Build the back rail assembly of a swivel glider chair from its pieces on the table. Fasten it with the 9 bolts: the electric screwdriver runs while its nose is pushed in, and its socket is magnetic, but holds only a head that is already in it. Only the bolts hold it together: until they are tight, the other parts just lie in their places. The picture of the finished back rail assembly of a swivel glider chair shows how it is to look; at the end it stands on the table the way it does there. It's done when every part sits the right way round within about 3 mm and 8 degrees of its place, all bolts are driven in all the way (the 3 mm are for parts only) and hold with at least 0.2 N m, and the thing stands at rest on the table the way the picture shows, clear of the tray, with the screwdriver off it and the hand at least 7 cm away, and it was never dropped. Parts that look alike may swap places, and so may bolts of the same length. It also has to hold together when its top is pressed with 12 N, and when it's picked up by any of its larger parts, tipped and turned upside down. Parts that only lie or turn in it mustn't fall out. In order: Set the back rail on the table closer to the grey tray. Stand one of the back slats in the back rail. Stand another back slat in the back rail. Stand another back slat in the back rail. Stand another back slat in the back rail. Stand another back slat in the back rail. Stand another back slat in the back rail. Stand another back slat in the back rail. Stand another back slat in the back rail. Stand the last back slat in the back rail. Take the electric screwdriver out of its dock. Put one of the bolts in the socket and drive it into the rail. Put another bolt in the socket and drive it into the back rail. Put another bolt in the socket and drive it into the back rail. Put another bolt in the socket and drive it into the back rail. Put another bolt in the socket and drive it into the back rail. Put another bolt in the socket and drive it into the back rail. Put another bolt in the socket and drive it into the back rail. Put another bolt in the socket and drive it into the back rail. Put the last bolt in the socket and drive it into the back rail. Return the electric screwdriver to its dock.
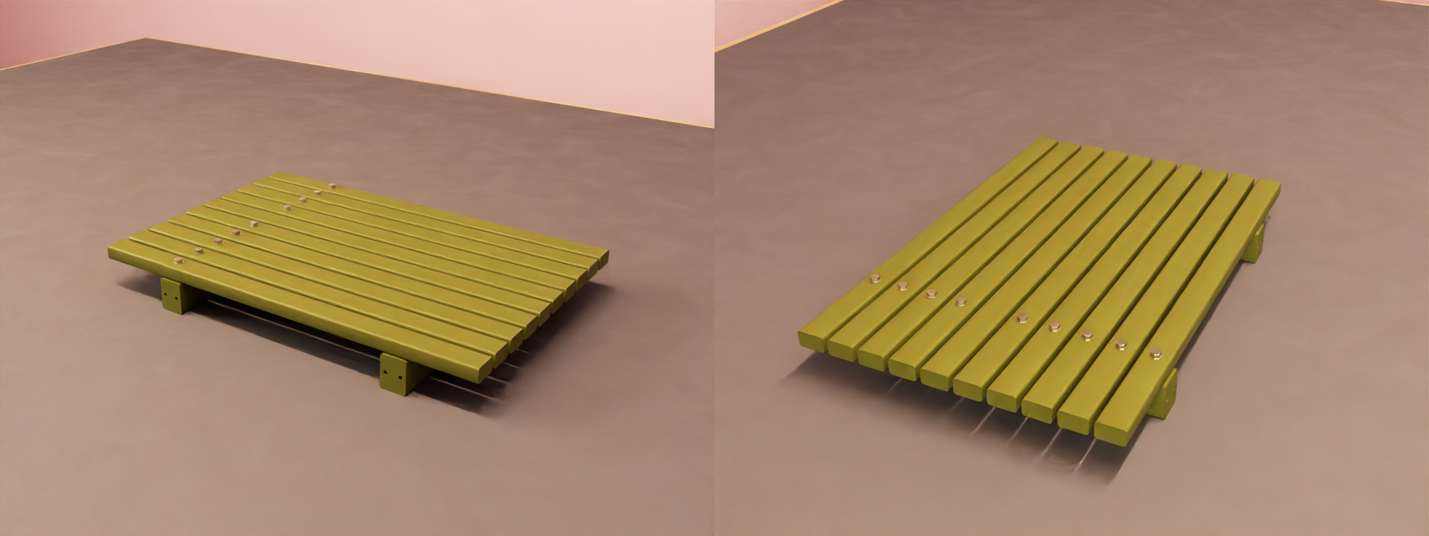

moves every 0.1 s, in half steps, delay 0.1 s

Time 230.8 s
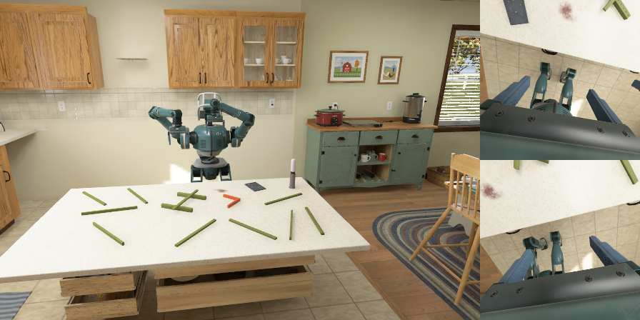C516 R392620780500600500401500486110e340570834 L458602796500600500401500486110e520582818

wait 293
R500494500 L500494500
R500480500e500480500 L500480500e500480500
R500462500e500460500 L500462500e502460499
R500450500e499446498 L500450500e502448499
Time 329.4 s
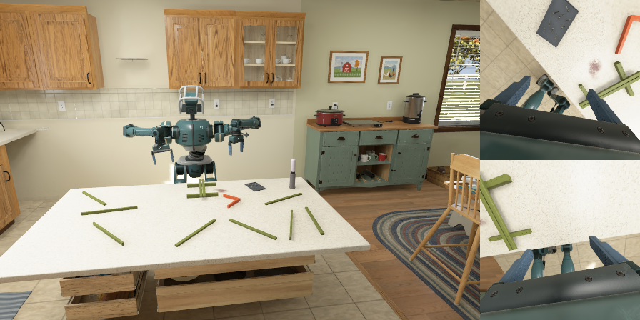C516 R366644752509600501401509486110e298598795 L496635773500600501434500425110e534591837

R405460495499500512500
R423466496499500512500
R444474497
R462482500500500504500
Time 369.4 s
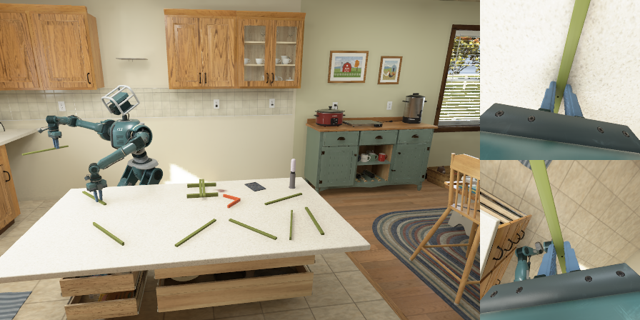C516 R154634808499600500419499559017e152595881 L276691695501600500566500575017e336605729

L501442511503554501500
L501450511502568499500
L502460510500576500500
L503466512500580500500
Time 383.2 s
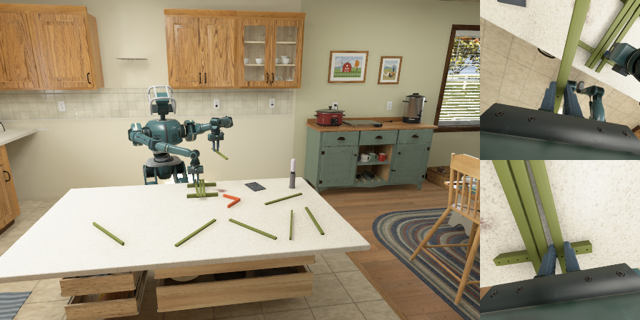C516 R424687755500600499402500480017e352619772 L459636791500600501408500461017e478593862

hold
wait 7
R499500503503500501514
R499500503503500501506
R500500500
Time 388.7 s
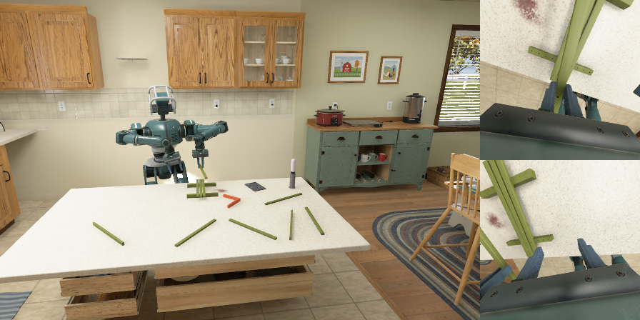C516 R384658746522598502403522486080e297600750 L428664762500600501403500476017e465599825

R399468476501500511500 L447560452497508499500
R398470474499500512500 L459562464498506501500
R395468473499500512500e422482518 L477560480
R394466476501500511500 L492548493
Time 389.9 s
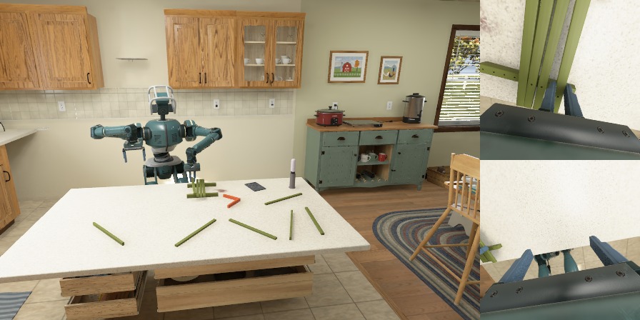C516 R323637734503600500401503486110e253595765 L419682754500600500402500480017e458608815

R461488491
R480494496499500503500
R492498497
hold
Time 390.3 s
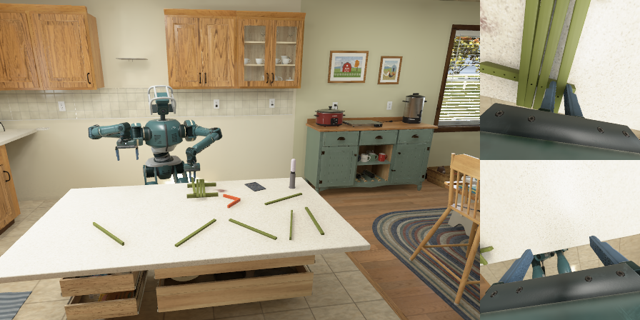C516 R316635732500600499401500486110e251596767 L419682754500600500402500480017e458608815

R500500500
hold
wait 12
L500504500500502500500
L500512500503502501500
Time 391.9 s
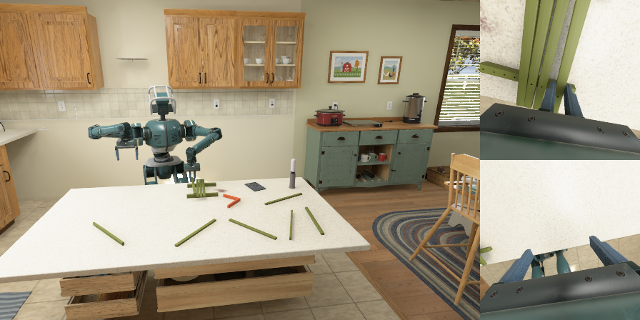C516 R316635732500600499401500486110e251596767 L419682754500600500402500480017e458608815

L500518500
L502516499
L502512499
L502508499
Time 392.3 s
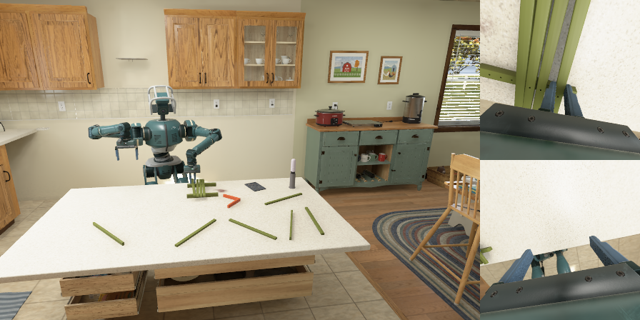C516 R316635732500600499401500486110e251596767 L419686754499600502402500481017e457610815

L500508500
L500506500
L499506503
L501504502500500500500
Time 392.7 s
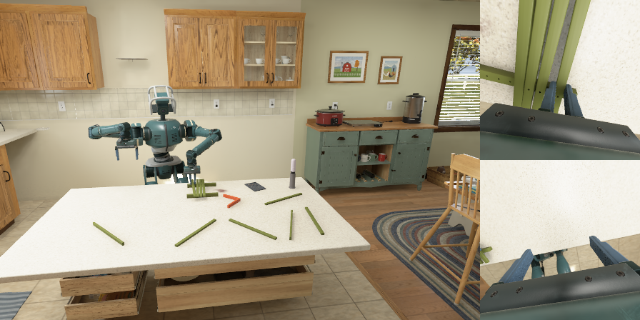C516 R316635732500600499401500486110e251596767 L419687754500600501402500480017e457611815

hold
hold
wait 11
L498500501500500500515
L498500501500500500506
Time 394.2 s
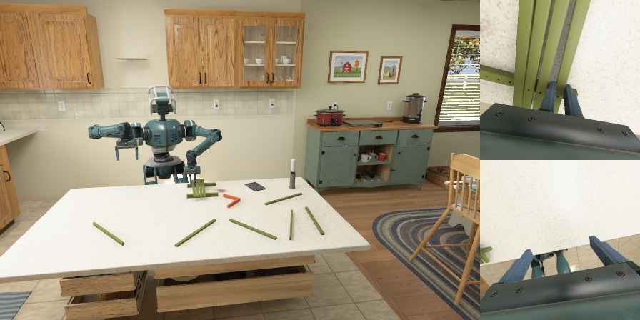C516 R316635732500600499401500486110e251596767 L419687754500600500402500481019e457611815

hold
hold
hold
L500498500502504490500
L500494500503510479500
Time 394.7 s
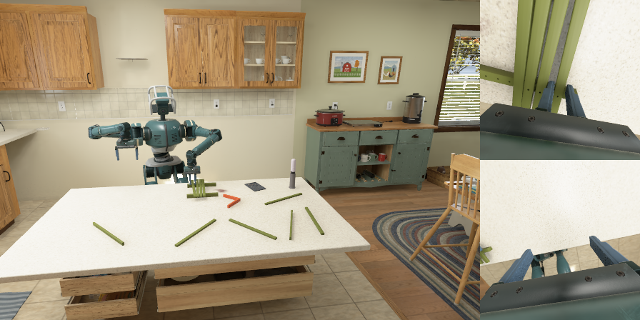C516 R316635732500600499401500486110e251596767 L419687754505600501402505483023e457610814

L497494499504510470500
L497494499507506466500
L498494501507502466500
L500492500504500470500
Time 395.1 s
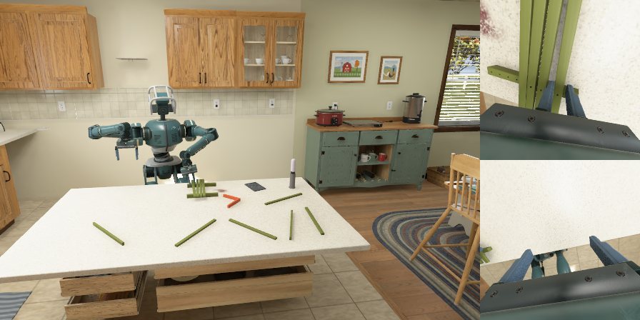C516 R316635732500600499401500486110e251596767 L418686754528596505405528487023e448607807

L504496500502500479500
L509500500
L513502499
L513502500
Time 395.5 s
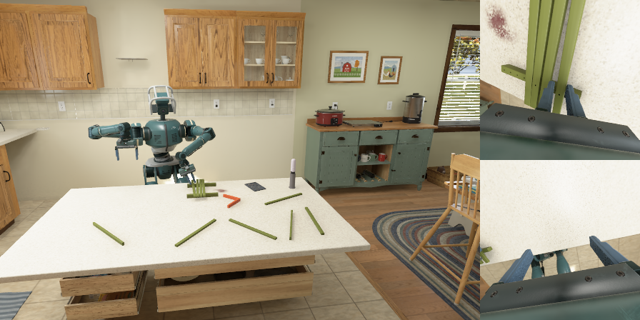C516 R316635732500600499401500486110e251596767 L420685754534594505407534487023e445606805

L512502501
L507502501
L505502502
hold
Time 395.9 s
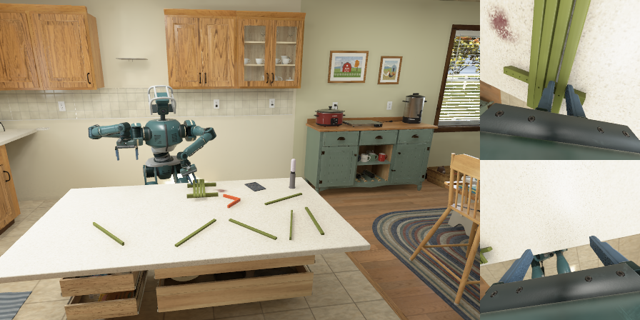C516 R316635732500600499401500486110e251596767 L422686755534594505407534487023e446606806

L503500501
hold
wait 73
L499496498
L496484500e496484500
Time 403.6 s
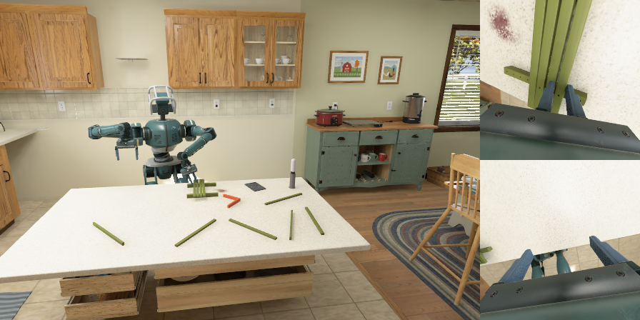C516 R316635732500600499401500486110e251596767 L422686755534594505407534487023e447606806

Re501494502 L494466501
L499440503498498501500
L511422510497494503500
L532422532495488509500
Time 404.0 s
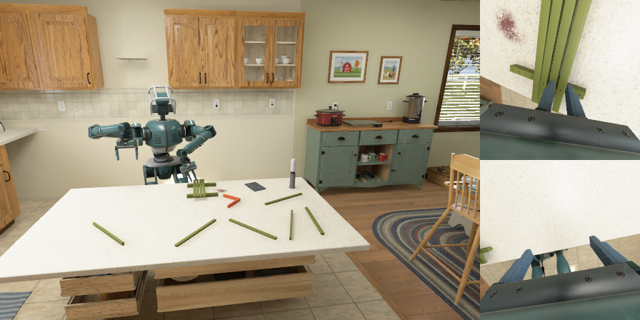C516 R316635732500600499401500486110e251595767 L422676755533594505407534486023e448599809

L550428547492482512540
L561434556493478514540
L561440556494478516540
L560442558494478516540
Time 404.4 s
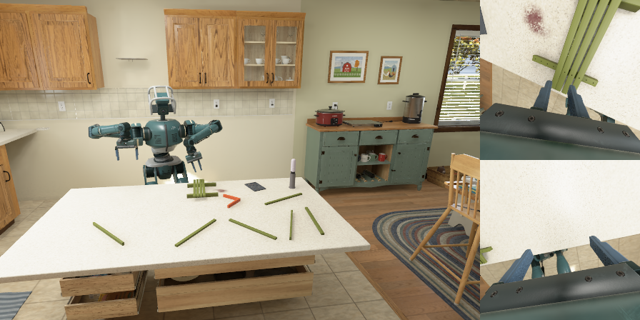C516 R316635732500600499401500486110e251595767 L432661765524597504407524472041e463592825

L561440560495478513540
L564438559495478513540
L561438556496478515540
L556442556496478515538
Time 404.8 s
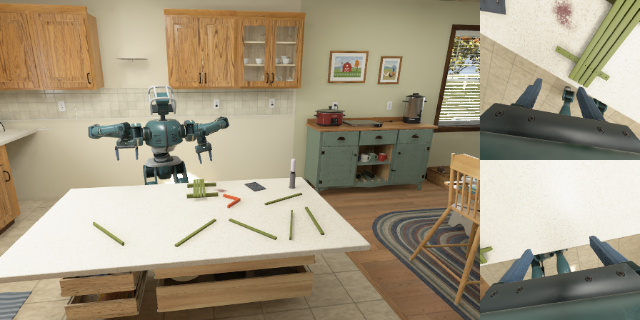C516 R316635732500600499401500486110e251595767 L445649777513599502411512457077e474591845

L551446554498480514500e522498578
L544456548499482512500
L537466538500486509500
L528478527501490506500
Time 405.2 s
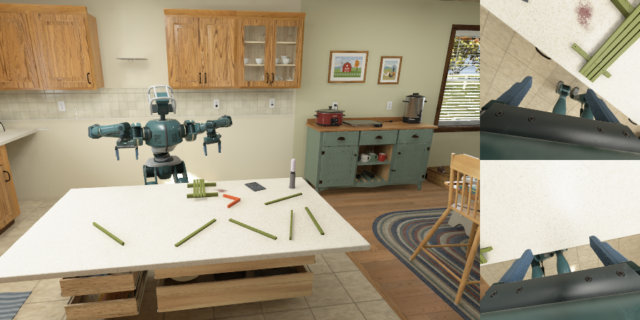C516 R316635732500600499401500486110e251595767 L455638788503600500417502444110e478591860

L518486516500494504500
L508494507
hold
hold
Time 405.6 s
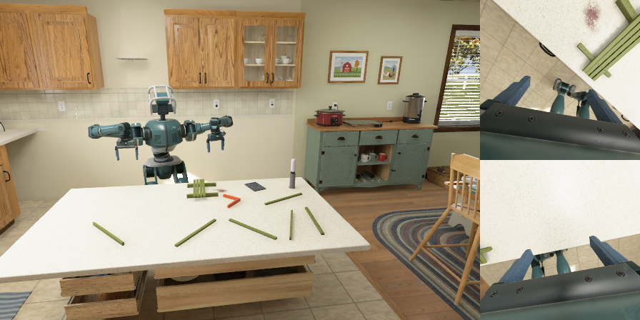C516 R316635732500600499401500486110e251595767 L458635791500600500419500441110e478592863

hold
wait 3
B500502505
B501506515
B501512527
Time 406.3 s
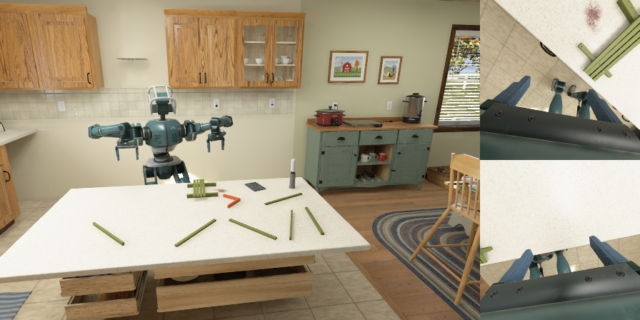C516 R319635732500600499401500484110e253595766 L460635793500600500420500440110e479592865

B501518539
B501523551
B501526560
B501529568
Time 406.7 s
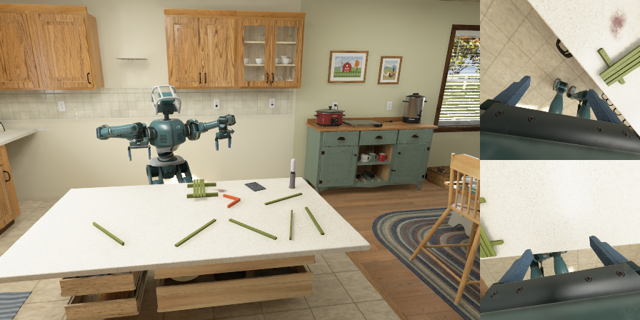C516 R350635733500600499405500468110e276595757 L480635817500600500431500428110e485592887

B501532573
B501534577
B501535579
B501534578
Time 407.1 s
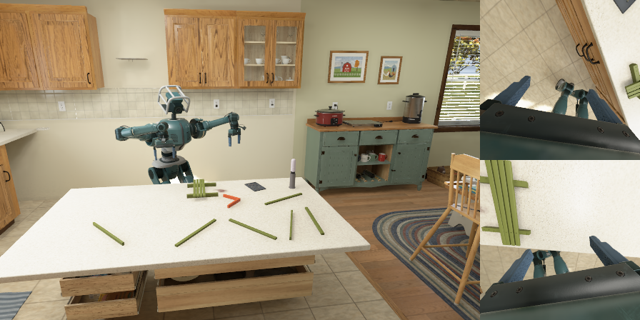C516 R387635741500600499413500450110e314595750 L498636849500600500447500415110e489592923

B501533575
B501530570
B501527563
B501523555
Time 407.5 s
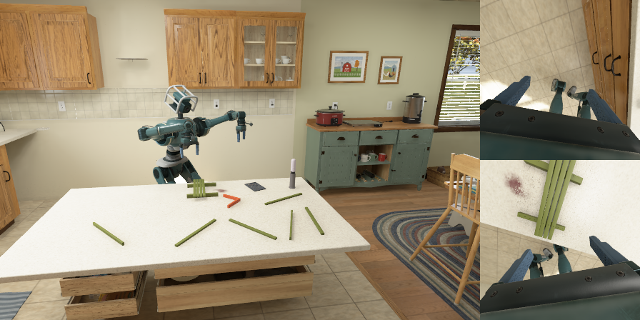C516 R424635758500600499426499433110e350595750 L509636887500600500466500406110e485592957

B501519545
B501515533
B501510521
hold
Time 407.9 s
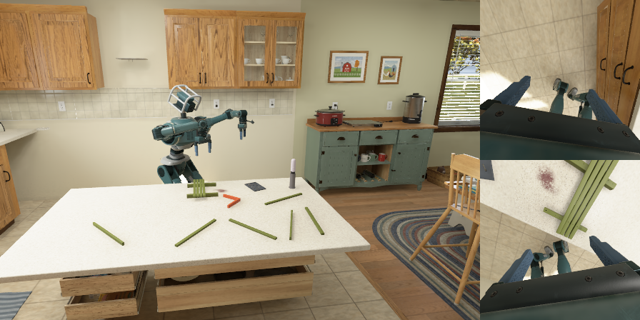C516 R440635769500600499433499426110e367595754 L511636906500600500476500403110e480592973

B503502502
B507504499
B513508500
B518511500
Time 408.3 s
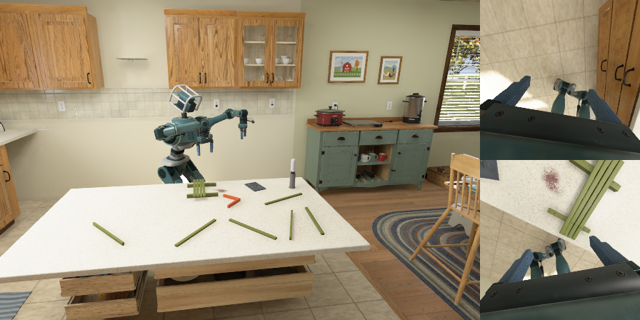C516 R444635769500600499433500425110e371595754 L515635907500600500476500403110e483592974

B524515501
B529518500
B533521500
B537523500
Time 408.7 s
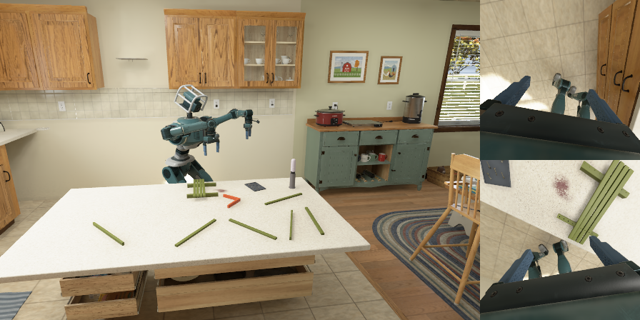C516 R457635770500600499433500425110e385595755 L528635908500600500476500403110e497592975

B542526500
B546528500
B549530500
B553533500
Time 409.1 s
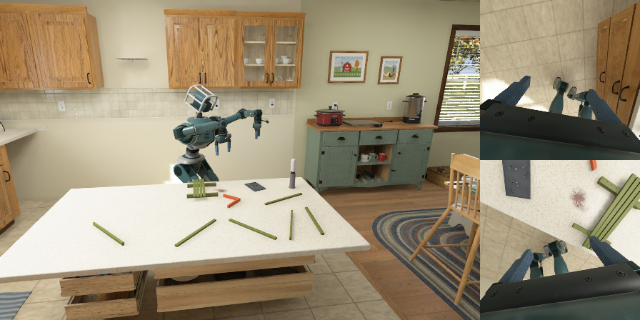C516 R483635772500600499433500425110e407595757 L553635910500600500476500403110e519592976

B556535500
B558536500
B559537500
B561538500
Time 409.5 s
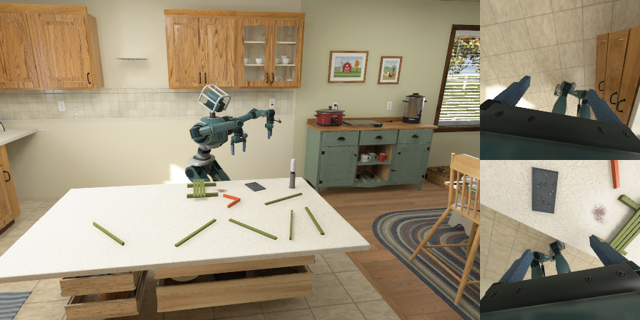C516 R508635774500600499433500425110e436595759 L579635912500600500476500403110e548592979

B563539500
B564539500
B565540500
B564540500
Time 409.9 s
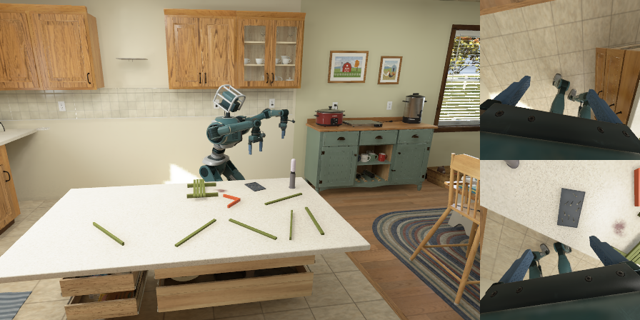C516 R540635777500600499433500425110e468595762 L611635914500600500476500403110e580592981

B563539500
B562538500
B561538500
B559537500
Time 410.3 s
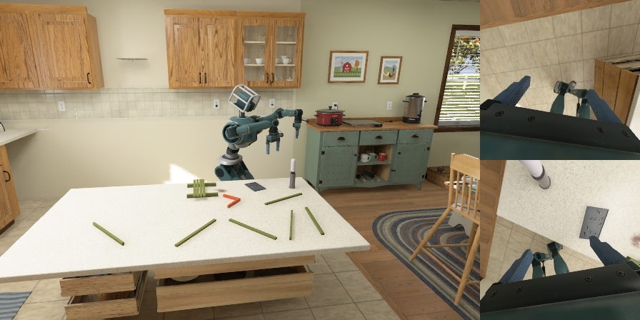C516 R571635779500600499433500425110e499595764 L642635917500600500476500403110e611592984

B557535500
B554533500
B551531500
B547529500
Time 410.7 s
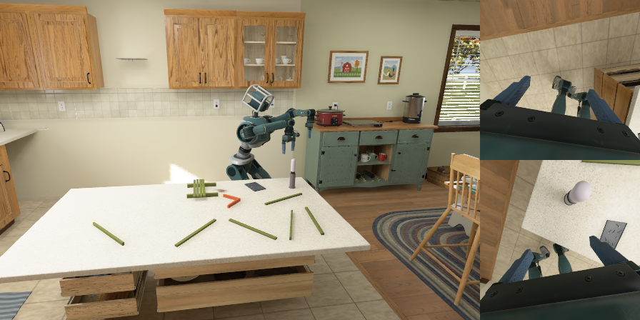C516 R598635781500600499433500425110e526595766 L669636919500600500476500403110e638592986

B543527500
B538524500
B534521500
B530519500
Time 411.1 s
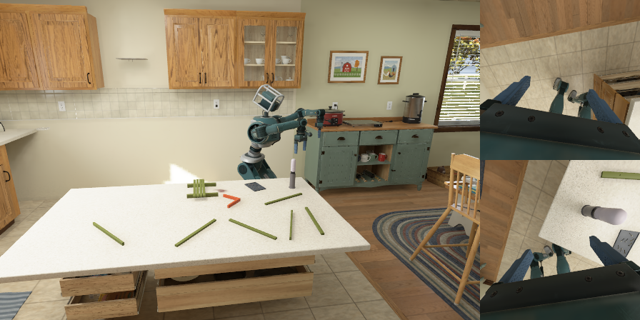C516 R620635783500600499433500425110e546595768 L691636921500600500476500403110e658592988

B525516500
B520512500
B515509500
B510506500
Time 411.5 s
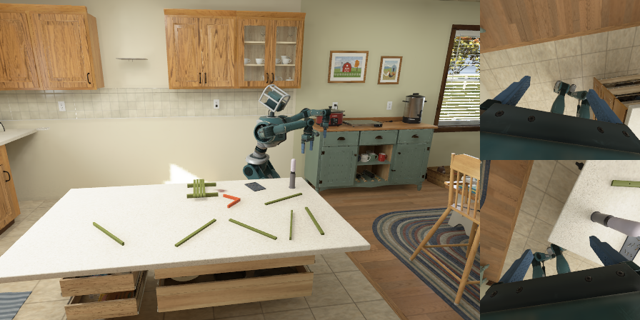C516 R629635784500600499433500425110e556595769 L699636921500600500476500403110e668592988

hold
B501501499
B502503495
B505506491
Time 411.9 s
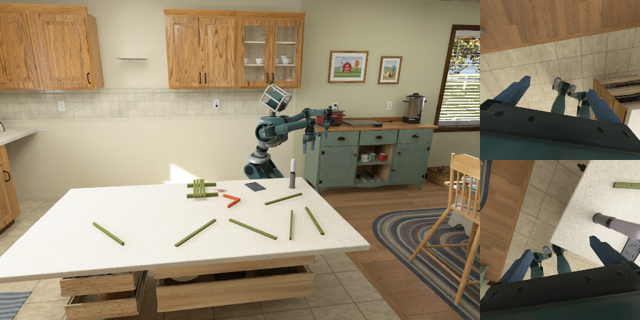C516 R629635784500600499433500426110e557595769 L701635921500600500475500403110e670592988

B507509487
B509512483
B511514479
B513516476
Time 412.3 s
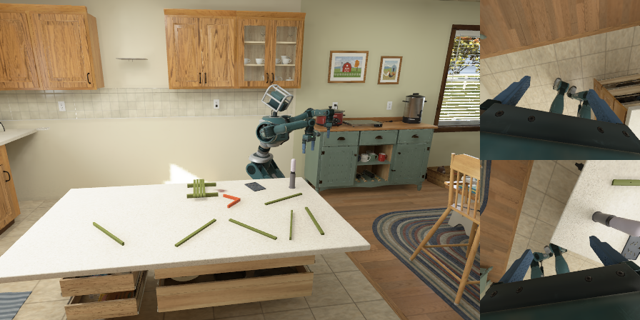C516 R629635784500600499430500429110e556595773 L707635917500600500471500404110e680592986

B515518473
B517521469
B519523465
B520525462
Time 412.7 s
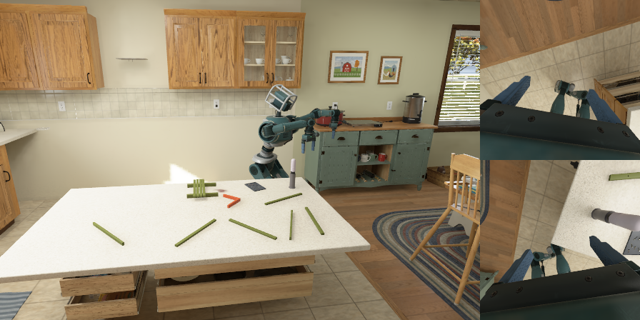C516 R629635783500600499423500437110e555595779 L720635908500600500461500408110e697592980

B522526459
B524528456
B525530453
B526532451
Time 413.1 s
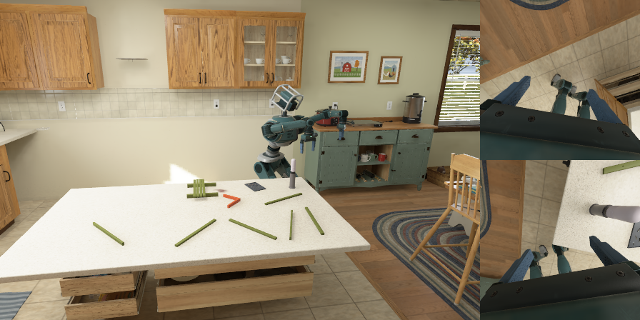C516 R627635782500600499416500446110e553595787 L732635895500600500451500413110e720592969

B528533448
B529534446
B530535445
B531537444
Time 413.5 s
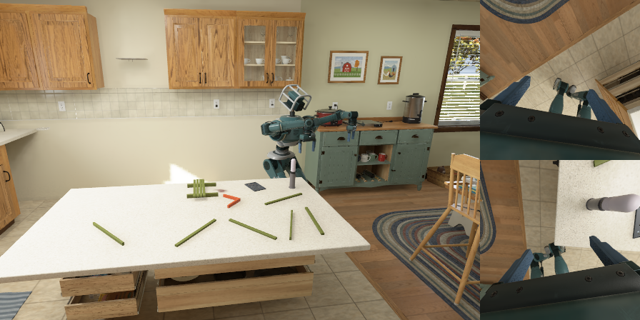C516 R625635781500600499408500460110e553595798 L747635877500600500438500422110e747592951

B532538442
B533538440
B533538440
B533539439
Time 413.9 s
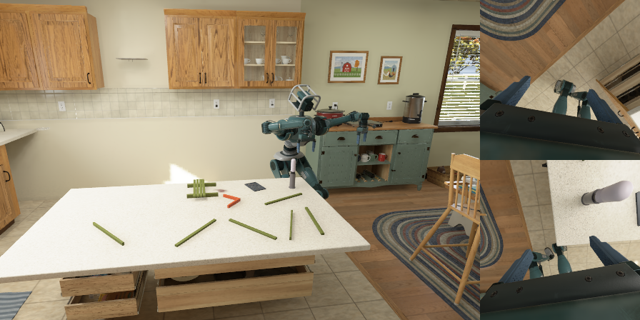C516 R624635781500600499403500477110e555595810 L760635853500600500425500434110e773592926

B533539439
B534539438
B534539439
B533539439
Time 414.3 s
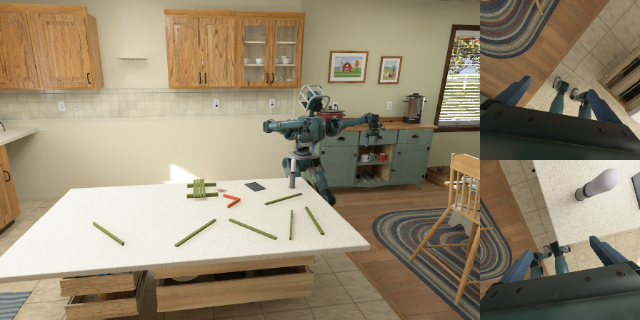C516 R622635781500600499400500495110e560595822 L769635827500600500414500449110e795592897

B533539440
B532538440
B532537442
B531536443
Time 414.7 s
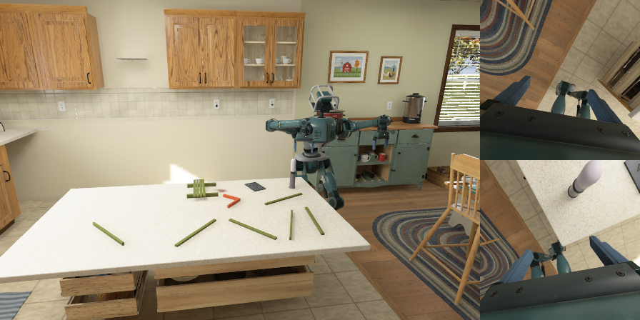C516 R620635781500600499401500512110e566595832 L773635801500600500406500465110e810592865

B530535445
B529534446
B528533449
B526532451
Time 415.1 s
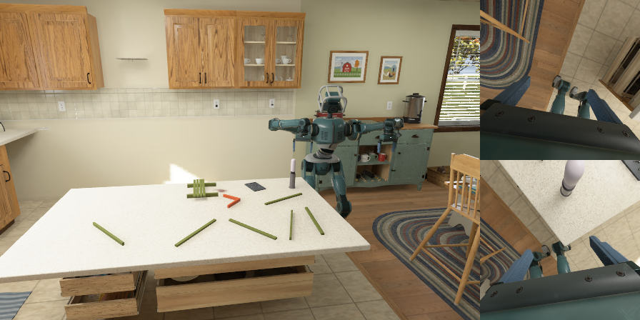C516 R618635781500600499404500528110e573595841 L772635777500600500402500480110e819592834

B525530454
B524529456
B522527459
B520525462
